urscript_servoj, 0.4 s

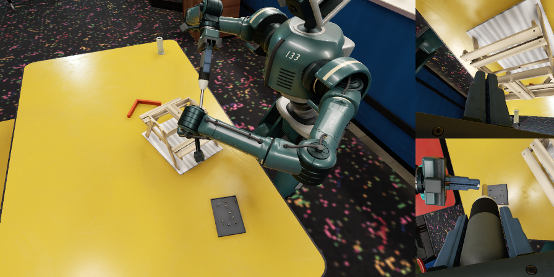R joints 86 47 -54 131 91 -76 96, 376 -54 394, 36 61 -71, -4 -75 -66, 36. L joints 89 41 -85 90 123 -83 108, 448 101 257, -29 -50 -81, 86 -50 0, 2. Torso joints 392. Base. Camera 667 712 885, -26 -66 -70, -93 37 0
servoj([1.4951, 0.8221, -0.9381, 2.2893, 1.5802, -1.3300, 1.6755]) # right
rq_move(172) # right
servoj([1.5466, 0.7181, -1.4785, 1.5731, 2.1436, -1.4470, 1.8797]) # left
rq_move(251) # left
set_torso([0.392])
set_base([0.000, 0.000, 0.0000])

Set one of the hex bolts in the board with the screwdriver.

servoj([1.4945, 0.8253, -0.9347, 2.2917, 1.5822, -1.3279, 1.6746]) # right
rq_move(255) # right
servoj([1.5709, 0.6320, -1.4636, 1.5713, 2.1419, -1.4260, 1.9686]) # left
rq_move(255) # left
set_base([0.000, 0.000, 0.0002])
